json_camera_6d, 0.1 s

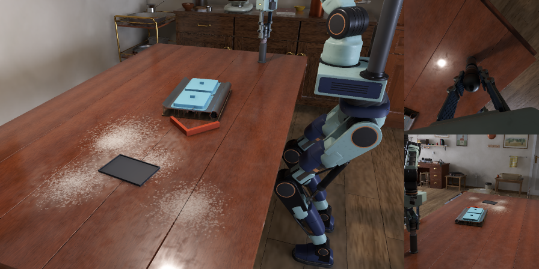R 333 -541 1770, 1 87 49, 83 -28 49, 36. Base. Camera 554, 0 -87 -49
{"arm": {"position": [0.333, -0.541, 1.770], "rotation": [-0.564, -0.397, 0.724, 0.826, -0.279, 0.490], "gripper": 0.036}, "base": [0.000, 0.000, 0.000]}

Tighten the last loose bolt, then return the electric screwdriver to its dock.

{"arm": {"position": [0.334, -0.539, 1.769], "rotation": [-0.562, -0.394, 0.728, 0.827, -0.279, 0.488], "gripper": 0.026}, "base": [0.000, 0.000, 0.000]}
